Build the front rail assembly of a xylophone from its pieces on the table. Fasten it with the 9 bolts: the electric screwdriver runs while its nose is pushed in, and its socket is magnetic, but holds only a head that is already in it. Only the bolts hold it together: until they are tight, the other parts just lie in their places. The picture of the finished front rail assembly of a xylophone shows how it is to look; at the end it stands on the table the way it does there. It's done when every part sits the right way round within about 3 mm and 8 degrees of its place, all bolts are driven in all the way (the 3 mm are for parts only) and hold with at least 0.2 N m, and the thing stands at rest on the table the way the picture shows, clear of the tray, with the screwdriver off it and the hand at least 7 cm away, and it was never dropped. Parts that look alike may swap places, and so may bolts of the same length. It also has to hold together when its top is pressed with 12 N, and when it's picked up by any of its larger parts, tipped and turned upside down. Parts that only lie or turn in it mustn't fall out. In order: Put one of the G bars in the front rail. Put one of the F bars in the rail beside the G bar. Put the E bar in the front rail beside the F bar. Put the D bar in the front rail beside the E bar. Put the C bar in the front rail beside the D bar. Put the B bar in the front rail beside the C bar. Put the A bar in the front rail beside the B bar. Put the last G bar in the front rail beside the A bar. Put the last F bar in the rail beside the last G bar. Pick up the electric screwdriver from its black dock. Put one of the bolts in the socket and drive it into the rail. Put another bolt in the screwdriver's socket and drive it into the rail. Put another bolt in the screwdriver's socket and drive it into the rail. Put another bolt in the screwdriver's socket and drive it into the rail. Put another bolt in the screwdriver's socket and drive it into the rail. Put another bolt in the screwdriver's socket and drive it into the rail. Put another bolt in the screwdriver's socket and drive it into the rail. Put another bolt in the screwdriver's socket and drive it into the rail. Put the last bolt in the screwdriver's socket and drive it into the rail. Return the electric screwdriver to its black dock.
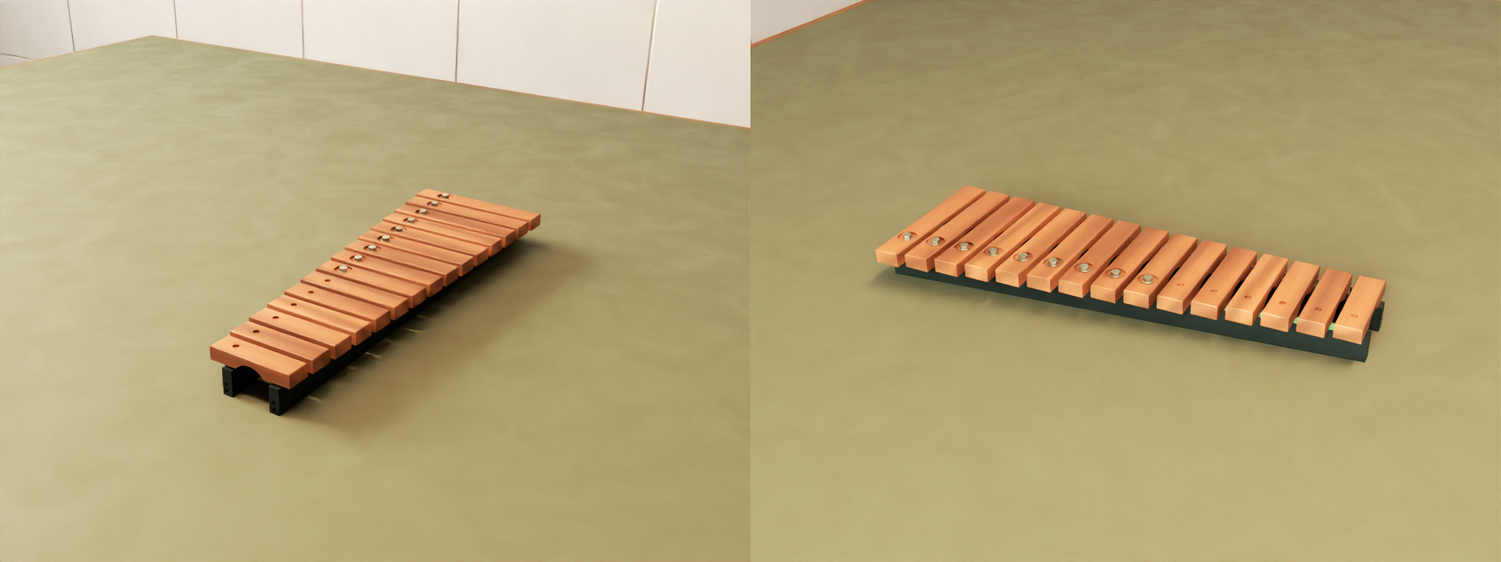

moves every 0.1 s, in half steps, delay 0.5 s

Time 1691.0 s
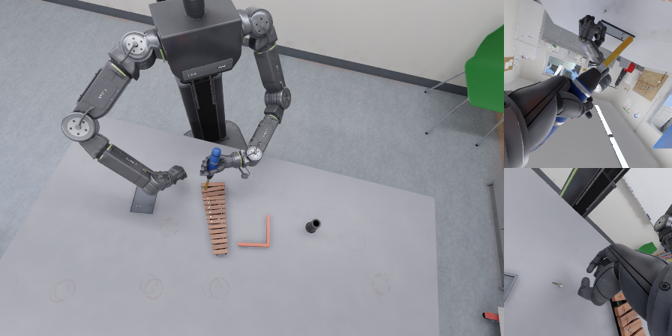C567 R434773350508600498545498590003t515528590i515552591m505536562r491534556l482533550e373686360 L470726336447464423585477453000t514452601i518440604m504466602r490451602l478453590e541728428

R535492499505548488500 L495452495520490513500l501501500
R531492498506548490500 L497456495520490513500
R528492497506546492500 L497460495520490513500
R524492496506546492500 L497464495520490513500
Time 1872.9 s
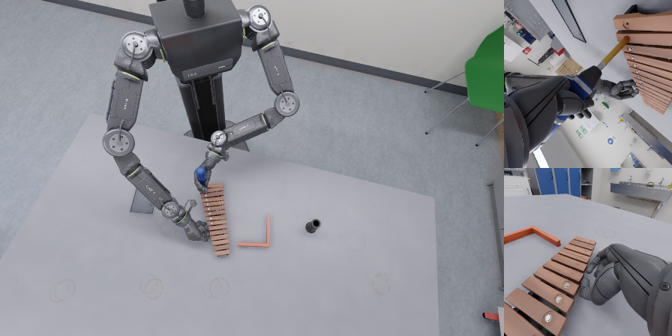C567 R470777293557581515525501403004t514527591i515551592m505537563r492534555l482533550e400695352 L469743327522511403595476519000t518449600i517441604m503465604r490457601l476454591e544704403

L536502497507500533500
L543508497508500539500
L545512497507500542500i500507499l500501500
L543516497507500542500e521536548
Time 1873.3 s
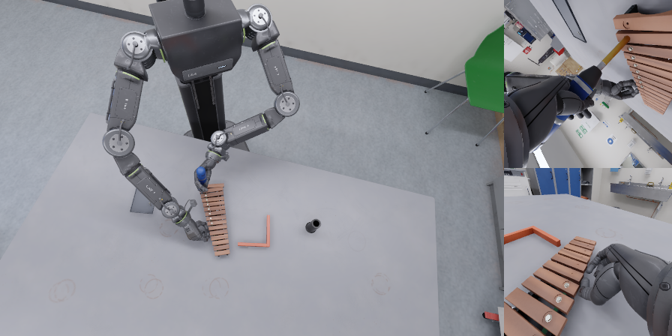C567 R470777293557581515525501403004t514527591i515551592m505537563r492534555l482533550e400695352 L469743327522511403595477519000t518449600i517441604m503465604r490457601l475454591e545704403

L542520495507500542500
L540520496508500539500
L534516497507500533500m501503499l501500500
L527506499504500524500
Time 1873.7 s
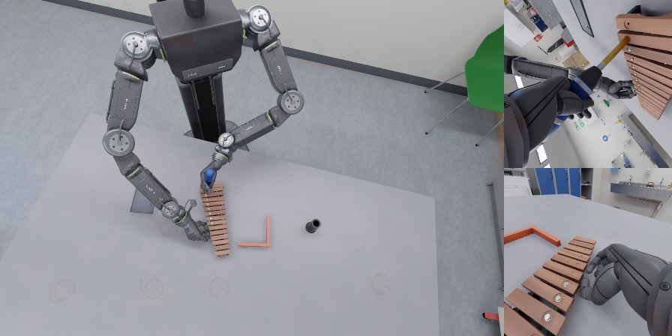C567 R470777293557581515525501403004t514527591i515551592m505537563r492534555l482533550e400695352 L475745326519519404598495518000t518449601i517441604m503465604r490457601l476453591e549708408

L520494499
L515486500t499473484m502510494l502500500
Lt500480487i500507499l501501500
hold
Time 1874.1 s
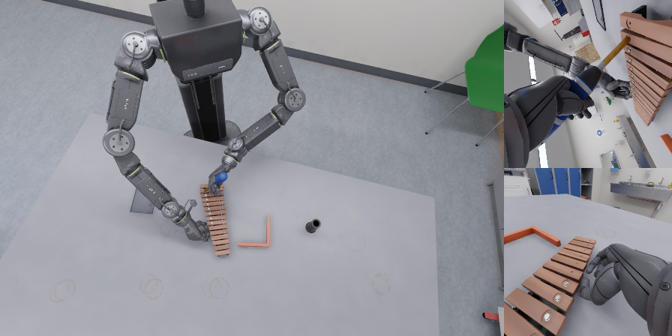C567 R470778293557581515525501403004t514527591i515551592m505537563r492534555l482533550e400695352 L482748325514527405597518519000t518449601i517441604m503465604r490457601l475454591e552714417

Lt500481488i500509499m501505498r500501500l500502499
L500496502t500483489
Li500510498m501504499r501500500l500501500
Lm501504498r500498501
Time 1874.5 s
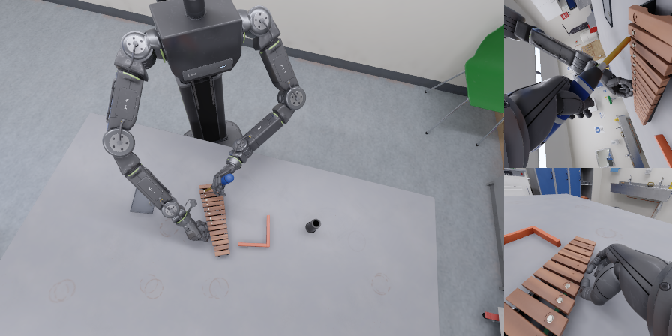C567 R470777293557581515525501403003t514527591i515551592m505537563r492534555l482533550e400695352 L485748325511528405595525519000t518449601i517441604m503464604r490457601l476453591e553717421

hold
Li501509498r499500500
Lt500483490r500501500l500499500
hold
Lr500499500
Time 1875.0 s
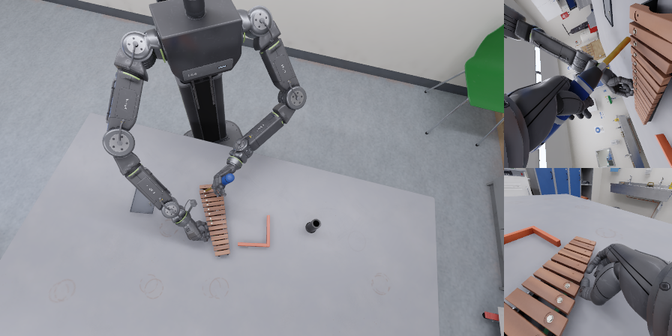C567 R470777293557581515525501403003t514527591i515551592m505537563r492534555l482533550e400695352 L485748325512528405595525519000t518448600i516441604m503465604r490458601l476455591e553716421

Lt500481488i500508498l501501500
hold
Lt501481489r500501500
Lt500483490
hold
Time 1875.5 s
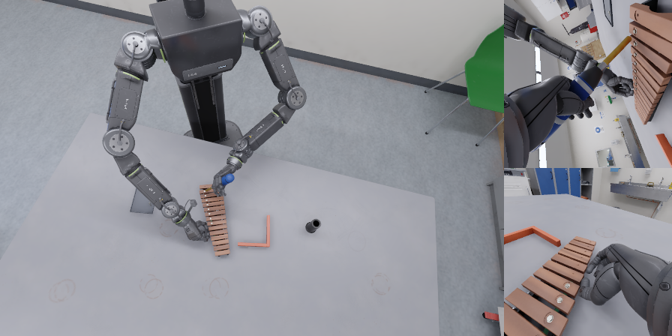C567 R470777293556581515525501403003t514527591i515551592m505537563r492534555l482533550e400695352 L485748325512528405595525519000t518450601i517441604m504464604r490457601l476453591e553716421

Lt500481489r500499500
hold
hold
Lt501481488i500507499m500504498r500501500
Lr501502499
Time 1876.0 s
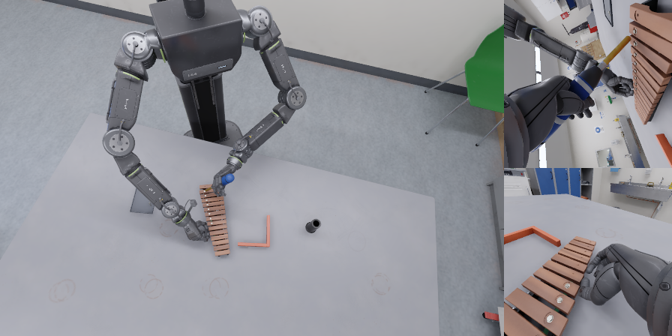C567 R470777293556581515525501403003t514527591i515551592m505537563r492534555l482533550e400695352 L485748325512528405595525519000t519450601i517441604m504464604r489457601l476454592e553716421

Lm500505498
Lt500484490i500509498m499506497r501500500
Lt499485491m499507496r500501500
hold
Lm500503499l500501499
Lm500499501r500499500
Lr500498501
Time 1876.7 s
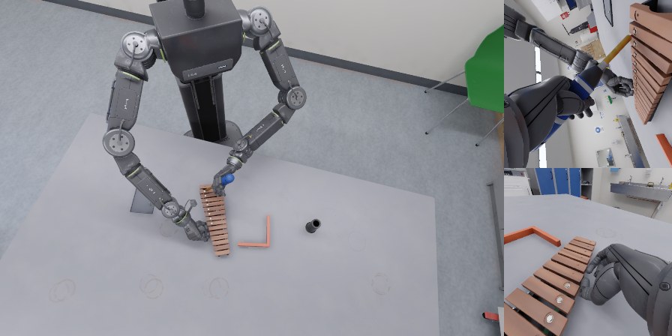C567 R470777293556581515525501403003t514527591i515551592m505537563r492534555l482533550e400695352 L485748325512528405595525519000t520448600i518441604m505463604r490457601l476454592e553716421

Lm500502499l500501500
Lt500485492m500504498r500501500
Lr500501500
Lt500484491m501503499
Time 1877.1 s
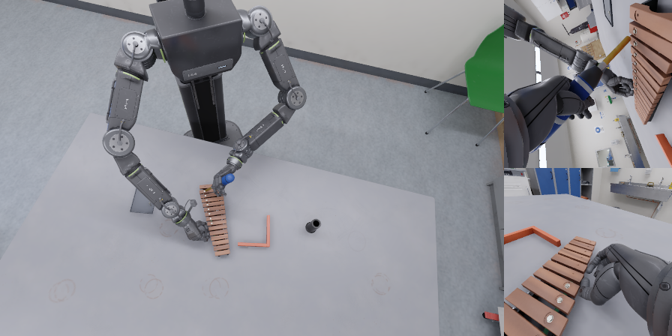C567 R470777293556581515525501403003t514527591i515551592m505537563r492534555l482533550e400695352 L485748325512528405595525519000t520449600i518441604m504466603r490458601l476454591e553716421

Lt501481489m501501500r500499500l500499500
Li500507498r500498500
Lt500482489i500508498m501504498r500499500
Lt500483490r500502499l500501500
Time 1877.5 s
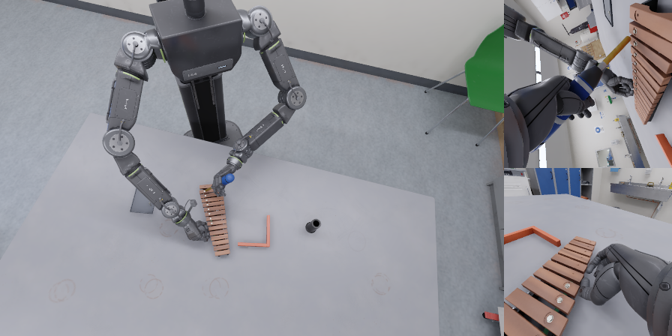C567 R470777293556581515525501403003t514527591i515551592m505537563r492534555l482533550e400695352 L485748325512528405595525519000t519449601i518441604m503463604r490457601l476455591e553716421

Lt500484491m500506497r500502499
Lt499486492m500506497
Lt499485491
Lm501501500
